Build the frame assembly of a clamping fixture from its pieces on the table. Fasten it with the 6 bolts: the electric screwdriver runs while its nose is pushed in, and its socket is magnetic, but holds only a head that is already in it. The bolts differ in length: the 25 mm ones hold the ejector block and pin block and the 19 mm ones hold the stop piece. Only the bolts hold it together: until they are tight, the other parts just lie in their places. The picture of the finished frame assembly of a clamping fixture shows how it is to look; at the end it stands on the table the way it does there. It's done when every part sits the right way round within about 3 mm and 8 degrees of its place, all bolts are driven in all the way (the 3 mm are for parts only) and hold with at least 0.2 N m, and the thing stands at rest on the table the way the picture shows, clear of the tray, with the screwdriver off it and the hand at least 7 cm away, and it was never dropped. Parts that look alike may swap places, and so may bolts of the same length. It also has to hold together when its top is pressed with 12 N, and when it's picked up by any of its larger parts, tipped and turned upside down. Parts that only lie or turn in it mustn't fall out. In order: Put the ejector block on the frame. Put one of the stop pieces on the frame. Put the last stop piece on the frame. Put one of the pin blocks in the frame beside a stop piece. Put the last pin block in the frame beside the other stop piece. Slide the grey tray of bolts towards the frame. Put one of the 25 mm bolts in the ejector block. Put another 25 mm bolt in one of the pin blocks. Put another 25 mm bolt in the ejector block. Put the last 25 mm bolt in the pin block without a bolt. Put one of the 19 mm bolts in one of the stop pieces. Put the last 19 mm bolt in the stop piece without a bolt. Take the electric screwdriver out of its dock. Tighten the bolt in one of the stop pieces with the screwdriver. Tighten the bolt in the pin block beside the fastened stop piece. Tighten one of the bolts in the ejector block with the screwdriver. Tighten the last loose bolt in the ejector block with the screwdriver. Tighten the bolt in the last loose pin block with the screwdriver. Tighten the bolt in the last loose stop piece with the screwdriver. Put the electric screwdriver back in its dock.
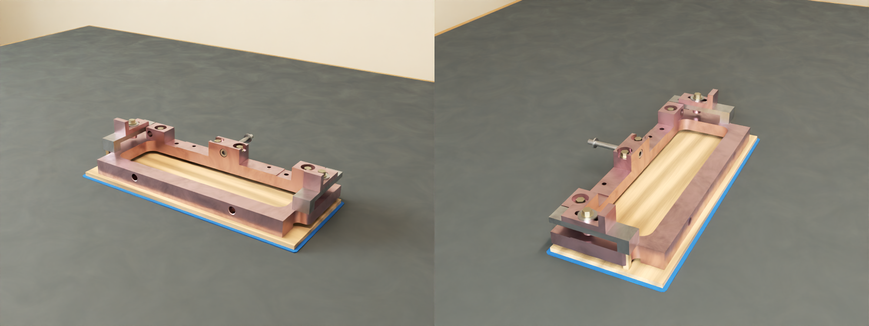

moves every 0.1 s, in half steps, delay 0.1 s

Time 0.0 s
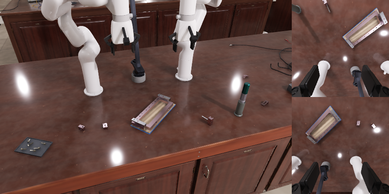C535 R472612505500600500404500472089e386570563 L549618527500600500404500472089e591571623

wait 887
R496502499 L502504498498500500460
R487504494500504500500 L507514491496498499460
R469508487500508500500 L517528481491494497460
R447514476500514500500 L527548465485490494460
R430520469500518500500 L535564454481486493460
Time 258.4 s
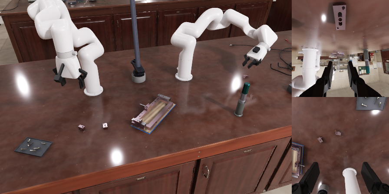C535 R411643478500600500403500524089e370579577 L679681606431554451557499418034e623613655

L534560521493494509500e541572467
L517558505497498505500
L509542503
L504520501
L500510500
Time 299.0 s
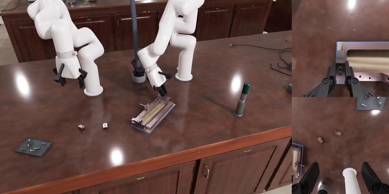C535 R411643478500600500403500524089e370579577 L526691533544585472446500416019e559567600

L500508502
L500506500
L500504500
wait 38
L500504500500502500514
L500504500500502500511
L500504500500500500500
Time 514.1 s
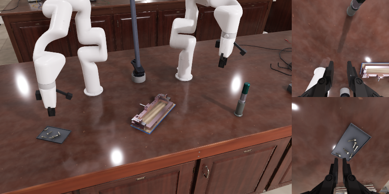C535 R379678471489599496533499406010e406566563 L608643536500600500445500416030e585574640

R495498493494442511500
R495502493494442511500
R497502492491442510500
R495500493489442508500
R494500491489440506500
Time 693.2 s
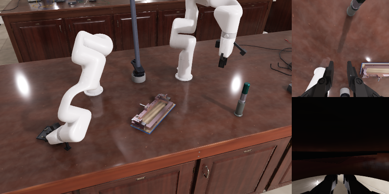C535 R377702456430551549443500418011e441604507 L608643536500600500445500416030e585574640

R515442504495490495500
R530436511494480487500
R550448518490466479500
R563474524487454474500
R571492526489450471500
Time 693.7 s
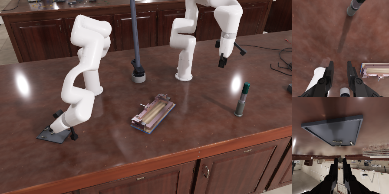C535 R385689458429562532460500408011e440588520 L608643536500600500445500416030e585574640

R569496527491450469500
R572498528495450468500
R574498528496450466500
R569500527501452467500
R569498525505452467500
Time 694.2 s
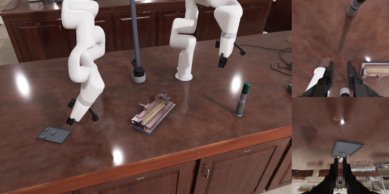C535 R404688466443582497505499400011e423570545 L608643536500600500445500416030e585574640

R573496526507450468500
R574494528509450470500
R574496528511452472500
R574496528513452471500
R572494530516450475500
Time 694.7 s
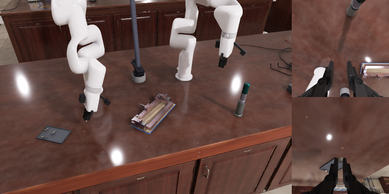C535 R424687473473595484549500413011e405567558 L608643536500600500445500416030e585574640

R574492530516448477500
R576494530519448481500
R576494530521448482500
R576496532522448484500
R576496532520446486500
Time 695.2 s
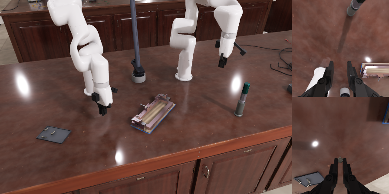C535 R444685481497600493584499446011e399567560 L608643536500600500445500416030e585574640

R577498536521446490500
R579496535521446492500
R577498536520446497500
R577496534518446499500
R577494534518444499500
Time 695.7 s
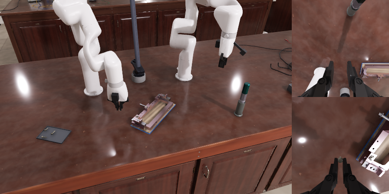C535 R465684491502599512600499494011e408567555 L608643536500600500445500416030e585574640

R579492535518442501500
R575494534515444504500
R579496535515444504500e588518507
R577498534513444506500
R581496535514442508500
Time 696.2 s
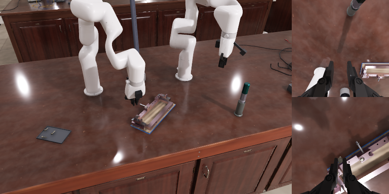C535 R485683500490596524590498544011e429569555 L608643536500600500445500416030e585574640

R581496535514442510500
R574500530512446510500
R567512527510452509500
R552524520507464507500
R524530508503482504500
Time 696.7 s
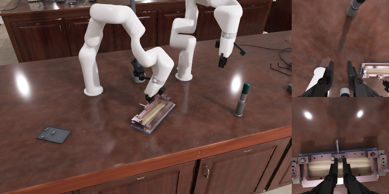C535 R505684509470592524559498581011e450578556 L608643536500600500445500416030e585574640

R508524499
R500512498
R500504500500500500500
hold
R500500500
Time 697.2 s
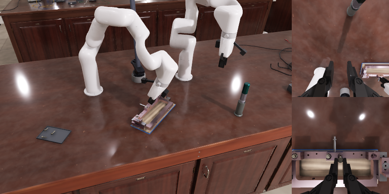C535 R507688509468592523554498584011e455581555 L608643536500600500445500416030e585574640

hold
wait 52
R500504502
R498506502
R498510502
R500510500
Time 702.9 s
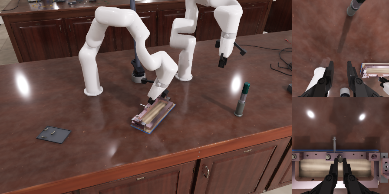C535 R507689509467592523554498584011e455581555 L608643536500600500445500416030e585574640

R500508500
R500506500
R500506500e505504507
R500508502
hold
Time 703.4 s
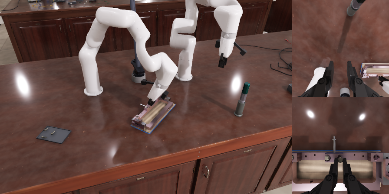C535 R507691509468592523554498584011e456582556 L608643536500600500445500416030e585574640

hold
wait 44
R500502500
R500506500
R500508500
R500506500500500500514
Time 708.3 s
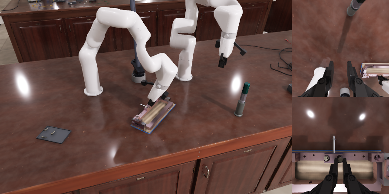C535 R507692509467592523554498584011e457583556 L608643536500600500445500416030e585574640

R500502500500500500505
R500500500
hold
hold
hold
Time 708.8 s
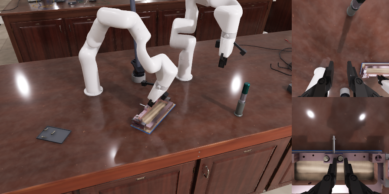C535 R507693509467592523554498584016e457583556 L608643536500600500445500416030e585574640

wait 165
R500498500
R500488500
R498474498
R489450494497496496500
R474434488497490492503
R449442476493478485500
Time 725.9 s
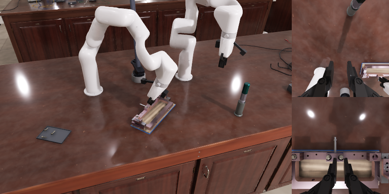C535 R506687509468592522553498585016e454580556 L608643536500600500445500416030e585574640

R419470467489468482500
R407494463488462478500
R407502463489460473500
R402506462493458471500
R405504463495458470500
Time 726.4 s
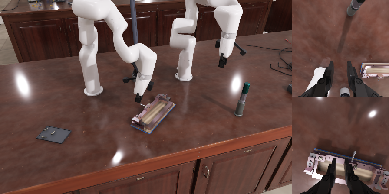C535 R486680501482598507527498596019e426568556 L608643536500600500445500416030e585574640

R403504466495458470500e366502498
R405506463497460470500
R402506462501460469500
R404504461503460471500e400526507
R403502464506460473500
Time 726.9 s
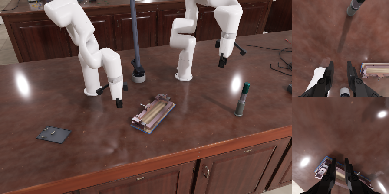C535 R461681491508600503488498599019e393569556 L608643536500600500445500416030e585574640

R403502466507460472500
R403500464509460472500
R407500465512460474500e434540479
R407500463514460475500
R402500462516458477500
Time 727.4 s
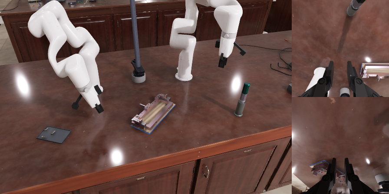C535 R436681481530594517453500588019e371578556 L608643536500600500445500416030e585574640

R405498465519458479500
R399500466519460481500
R401500468521460482500
R403500468524458484500
R401500466526458485500
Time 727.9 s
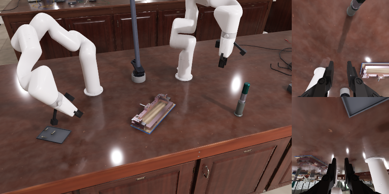C535 R409682473538582544424501564019e359593541 L608643536500600500445500416030e585574640

R401502464526458487500
R407510465527462489500
R415522468525464492500
R439542476518472497500
R468556481510482498500
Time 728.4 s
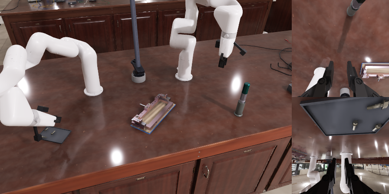C535 R384685465527564572406501535019e360613517 L608643536500600500445500416030e585574640

R488552488506492501500e519536468
R495536495
R501514494
hold
hold
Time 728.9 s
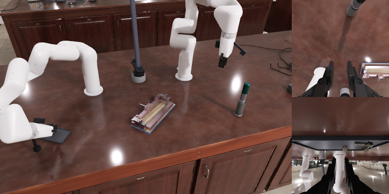C535 R379696462522560577404500527019e364623509 L608643536500600500445500416030e585574640

hold
hold
hold
hold
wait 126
R498494500
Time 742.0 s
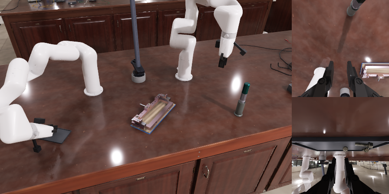C535 R379696462522560577404500527019e364622509 L608643536500600500445500416030e585574640

R498486500
R493468497
R489458496
R483484497
R484524501
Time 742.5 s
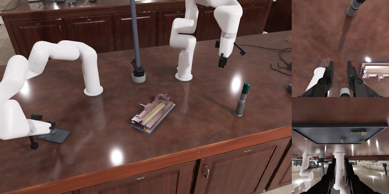C535 R378689461522561576404500528019e364620510 L608643536500600500445500416030e585574640

R489542504
R494526501
R498512498
hold
hold
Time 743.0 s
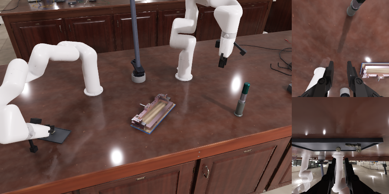C535 R376696462522560577404500527019e364624509 L608643536500600500445500416030e585574640

hold
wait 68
R502504500
R504510497500498500500
R506518497500496500500
R504522497500496500500
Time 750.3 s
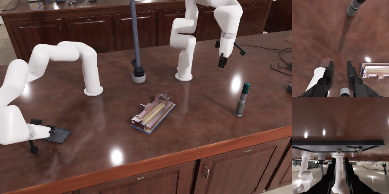C535 R376698461521560577404500527019e364624509 L608643536500600500445500416030e585574640

R500522498
R498518500
R500514500
R498508500
hold
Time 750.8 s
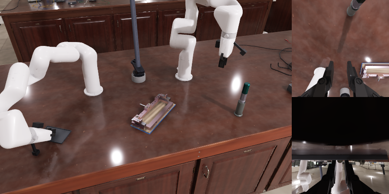C535 R376702461520560577403500525019e364627508 L608643536500600500445500416030e585574640

hold
R500504500498500500491
R500504500498500500491
R500504500500500500491
R500504500500500500487
hold
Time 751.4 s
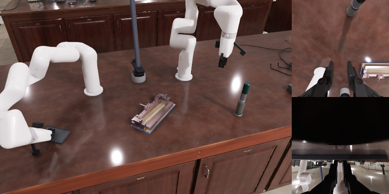C535 R376702461520560577403500525011e364627508 L608643536500600500445500416030e585574640

hold
hold
hold
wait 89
R500498500e504492499
R500486500
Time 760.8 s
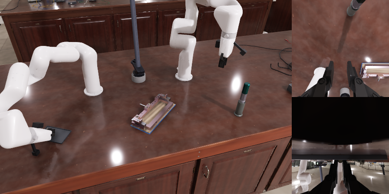C535 R376702461520560577403500525011e364627508 L608643536500600500445500416030e585574640

R507464503498502500500
R517438505496510501500
R539432512490522504500
R565448523483536507500e459420582
R583474535479548510500
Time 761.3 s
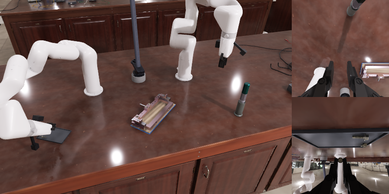C535 R380691462525564573405499533011e361618513 L608643536500600500445500416030e585574640

R590490538478554512500
R590498540478556514500
R590498541478554514500e501422611
R588498542478554516500
R588496540481554519500
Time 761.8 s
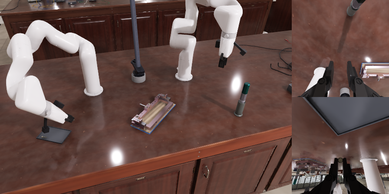C535 R403688472542579544429498571011e355597540 L608643536500600500445500416030e585574640

R588496542485556521500
R590494540488556522500
R588496540490554524500
R589498544492552524500
R585500544494554523500
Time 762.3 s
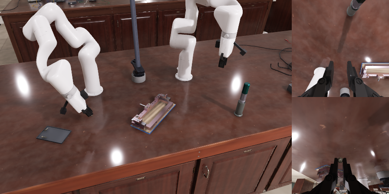C535 R426686482538592513471498596011e369579560 L608643536500600500445500416030e585574640

R585498544498554525500
R589496546500552526500
R583496545502550526500
R587496546506552523500
R587494544508554523500
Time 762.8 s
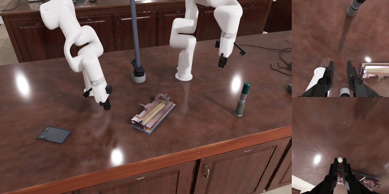C535 R449686493517599498520499598011e386570567 L608643536500600500445500416030e585574640

R588492542512552522500
R591494543514552522500
R588496542516552520500
R586496542517552519500
R587496544519552517500
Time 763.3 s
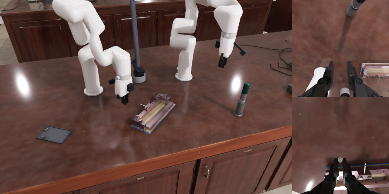C535 R472684505497600505564498577011e407566561 L608643536500600500445500416030e585574640

R585496546521552515500
R587496546522552512500
R586496542524552510500
R590496541526552508500
R592496541527554506500
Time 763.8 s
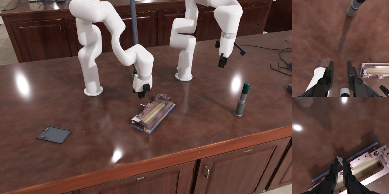C535 R495684517490596528593498538011e428569555 L608643536500600500445500416030e585574640

R586502540525550502500e555520491
R576514532522544500500
R557524523516532499500
R526528508508518499500
R506522499
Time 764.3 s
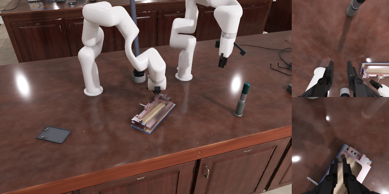C535 R516686528502587548600499498011e442574551 L608643536500600500445500416030e585574640

R497512494
hold
hold
hold
hold
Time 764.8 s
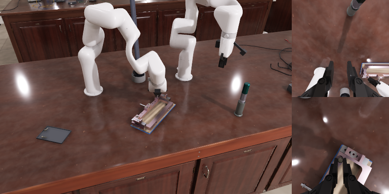C535 R517689528504587549600498495011e444575551 L608643536500600500445500416030e585574640

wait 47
R500502500
R500506500
R500510500
R500512498
R500510498
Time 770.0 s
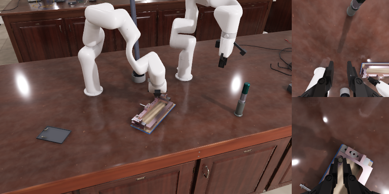C535 R517690528504587549600498495011e444576551 L608643536500600500445500416030e585574640

R500508500
R500506502
R498506502
hold
hold
